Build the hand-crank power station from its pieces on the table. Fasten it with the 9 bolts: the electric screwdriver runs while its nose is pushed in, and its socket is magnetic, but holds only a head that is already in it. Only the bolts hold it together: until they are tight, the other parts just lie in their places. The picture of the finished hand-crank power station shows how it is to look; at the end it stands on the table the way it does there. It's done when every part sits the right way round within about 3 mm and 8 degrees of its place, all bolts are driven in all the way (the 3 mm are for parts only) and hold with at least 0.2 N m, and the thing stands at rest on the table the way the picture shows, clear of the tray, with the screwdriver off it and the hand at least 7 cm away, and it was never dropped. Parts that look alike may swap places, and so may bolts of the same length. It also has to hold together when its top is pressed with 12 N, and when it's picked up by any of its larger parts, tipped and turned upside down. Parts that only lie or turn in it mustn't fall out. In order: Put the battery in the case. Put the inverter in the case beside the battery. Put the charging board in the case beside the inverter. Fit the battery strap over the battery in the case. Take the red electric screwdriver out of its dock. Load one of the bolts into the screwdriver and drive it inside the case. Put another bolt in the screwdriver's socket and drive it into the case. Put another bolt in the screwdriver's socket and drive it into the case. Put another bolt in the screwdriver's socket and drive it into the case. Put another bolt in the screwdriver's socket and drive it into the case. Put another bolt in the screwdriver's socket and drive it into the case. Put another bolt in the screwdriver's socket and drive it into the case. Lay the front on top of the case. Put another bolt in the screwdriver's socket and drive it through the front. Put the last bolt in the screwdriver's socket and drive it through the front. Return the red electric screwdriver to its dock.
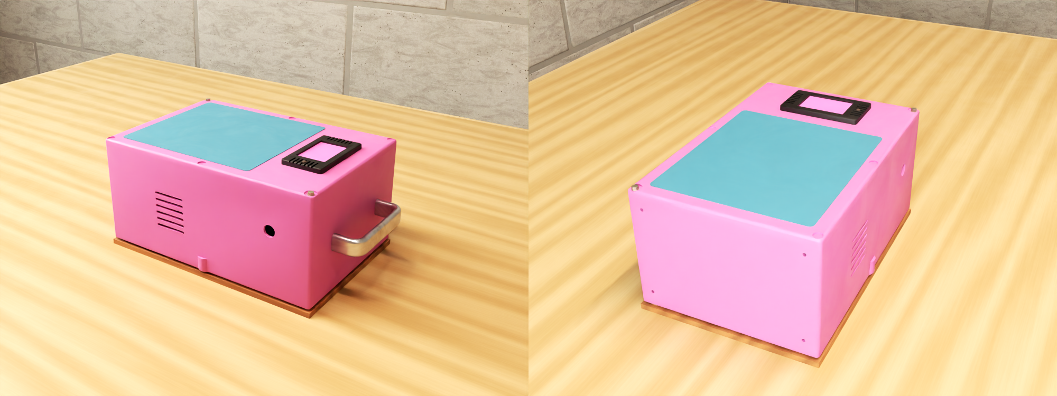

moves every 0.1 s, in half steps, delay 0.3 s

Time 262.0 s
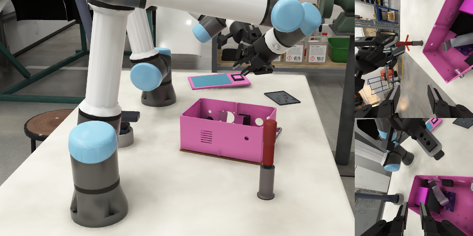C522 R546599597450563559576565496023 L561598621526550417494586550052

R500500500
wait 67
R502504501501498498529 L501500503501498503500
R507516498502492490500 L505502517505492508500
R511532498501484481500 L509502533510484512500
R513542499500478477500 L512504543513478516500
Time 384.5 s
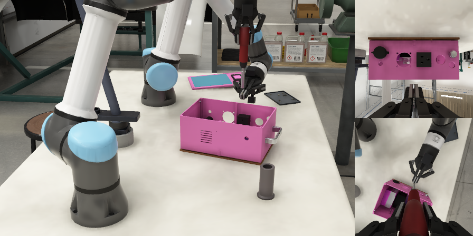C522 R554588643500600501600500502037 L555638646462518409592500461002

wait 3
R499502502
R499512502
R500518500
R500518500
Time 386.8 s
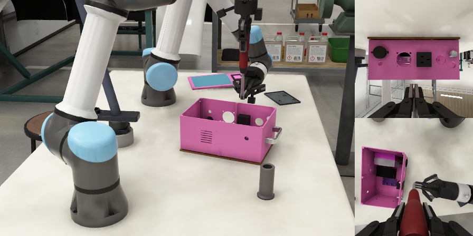C522 R554593643499600500543500590037 L555638646462518409592500461001

R498498499500592500500
R498498499500590500500
R498498499500584500500
R500500500500542500500
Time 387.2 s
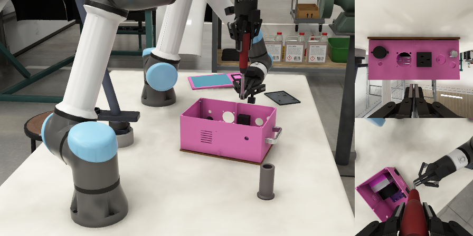C522 R554593643500600501591500541037 L555638646462518409592500461001

R500500500500496500500
R500500500500476500500
R500500500500474500500
R500500500500484500500
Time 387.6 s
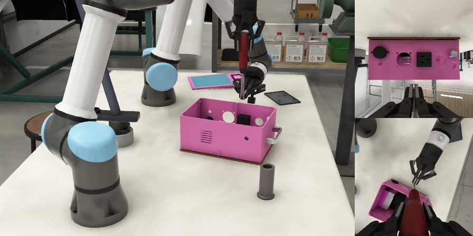C522 R553593643500600501600500510037 L555638646462518409592500461001

hold
hold
hold
hold
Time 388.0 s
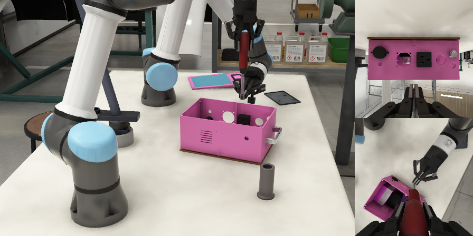C522 R553593643500600501598500522037 L555638646462518409592500461001

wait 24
L500500500498500499514
L500500500498500499503
R501488498500498500500 L505498510500500500500
R500466496 L514496531502500501500
R489460479500496500500 L524496550509500499500
R472476449497490501500 L536504563519500494503
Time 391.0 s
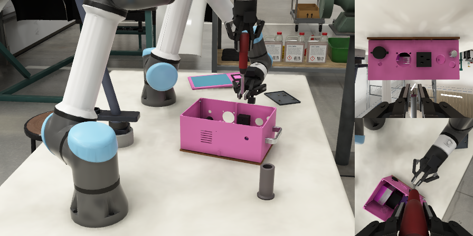C522 R554593643500600501597500522037 L555638647462518409592499461008

R460492423498486499500 L544510572528498489500
R454498412500484500500 L544516572533498487500
R457508420500486500500 L543518569535498487500
R466528436497490501500 L544518570536498488500
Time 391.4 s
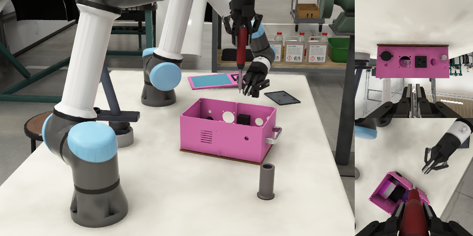C522 R548588633500600501596500529037 L562639660464530412593501462011

R477546459497494501500 L546518571537498486500
R488556481 L546518572537498486500
R498558495498498499500 L544518570537498486500
R502562501 L546518572537498486500
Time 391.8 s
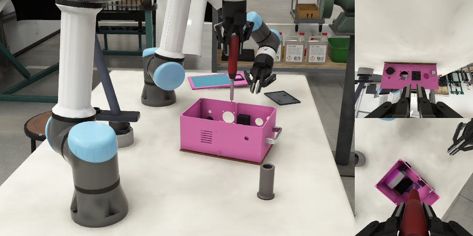C522 R541594618499600501593500536037 L572642676469555422593502464011

R501562503 L544518572537498486500
R499562502 L544518572537498486500
R498554499 L544516572537498486500
R500540500 L543516574537498486500
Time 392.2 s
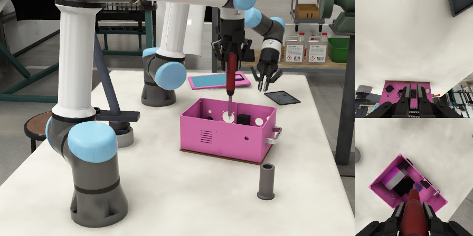C522 R541608618499600500593501537037 L581646691476576439594502466011

R500526500 L544518576537498486500
R500510500 L545518574537498486500
L543516574537498486500
L542516575537498486500
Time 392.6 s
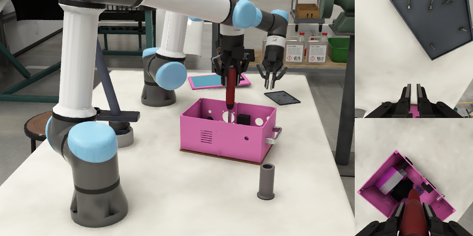C522 R541618618500600500593500537037 L591650708485591461595502468011

L542516575537498486500
L540518570537498486500
L534520557530498488500
L523524536520498492500
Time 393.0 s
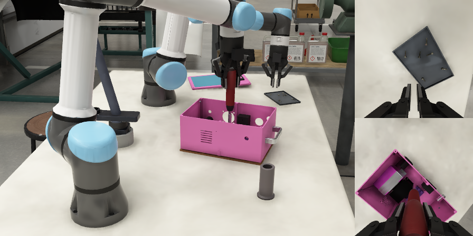C522 R541618618500600500593500537037 L600653724494599485595501470011

L513520518512498496500
L504512506
hold
hold
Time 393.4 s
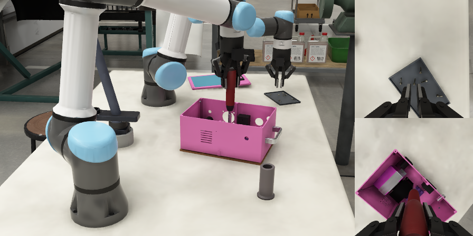C522 R541618618500600500593500537037 L605658733499600501596501472011

hold
hold
hold
hold
hold
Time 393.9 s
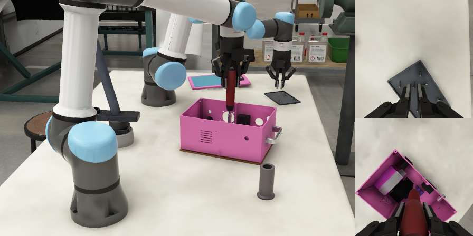C522 R541618618500600500593500537037 L605658733500600502596500472011

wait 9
R499500497 L500506500500502500500
R500502494 L501516498
R500504494 L501524498500502500500
R499504497 L500526500
R500504500 L500520500499502497500
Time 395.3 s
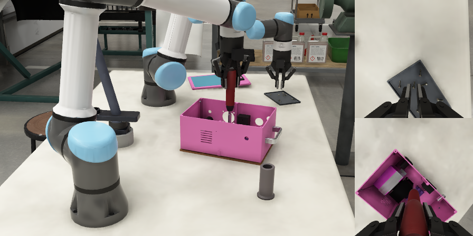C522 R540618618500600500593500537037 L605659733500600502596500471011

R500504500 L502516501
R500504500 L502512501500500500500
R500506500 L500508500
R500504500
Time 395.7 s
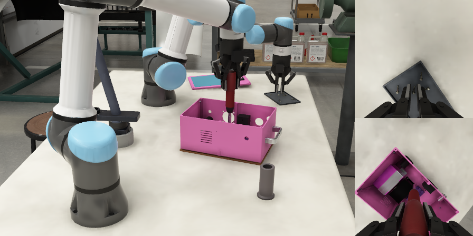C522 R540620617500600500593500537037 L605664733501600501595499470011

L500502500
hold
L500502500500500500489
hold
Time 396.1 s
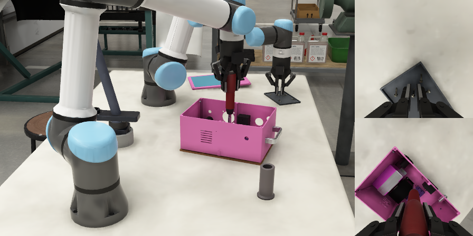C522 R540621617500600500593500537037 L605666733501600501595500470011

hold
hold
hold
hold
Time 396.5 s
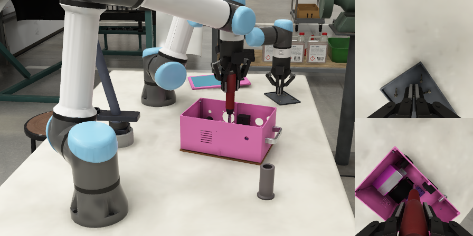C522 R540621617500600500593500537037 L605666733501600501595500470001

hold
hold
hold
hold
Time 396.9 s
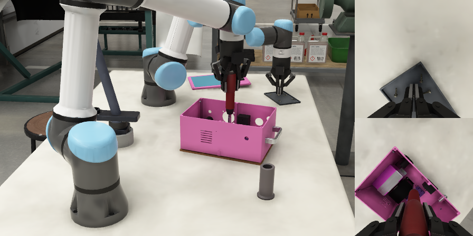C522 R540621617500600500593500537037 L605666733501600501595500470001

hold
R500502500
R500508500
R500510500
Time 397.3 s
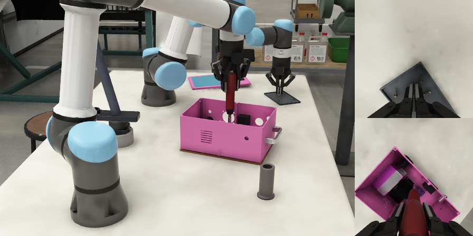C522 R540621617500600500593500537037 L605666733501600501595500470001

R500510500
R500512500
R500510500
R500508500
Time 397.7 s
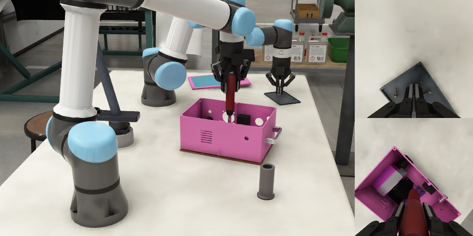C522 R540622617500600500593500537037 L605666733501600501595500470001

hold
R500508500
hold
hold
